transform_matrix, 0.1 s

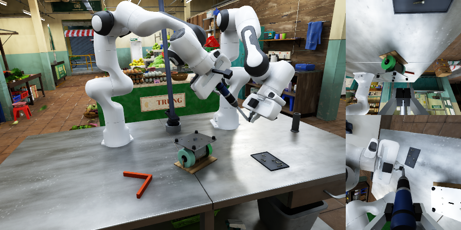R 490 93 360, 1 65 -76, 31 -73 -61, 31. L 489 242 203, 0 -59 -81, 100 0 0, 2. Camera 1300 -319 541, -92 23 -31, 25 97 -5
right matrix: 0.951 0.308 0.005 0.490 0.232 -0.728 0.645 0.093 0.203 -0.612 -0.764 0.360; gripper: 0.031
left matrix: 0.001 1.000 -0.004 0.489 0.806 -0.004 -0.591 0.242 -0.591 -0.003 -0.806 0.203; gripper: 0.002

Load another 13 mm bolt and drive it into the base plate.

right matrix: 0.951 0.308 0.002 0.490 0.234 -0.727 0.645 0.093 0.200 -0.613 -0.764 0.360; gripper: 0.000
left matrix: 0.001 1.000 -0.005 0.489 0.806 -0.004 -0.592 0.242 -0.592 -0.003 -0.806 0.204; gripper: 0.000
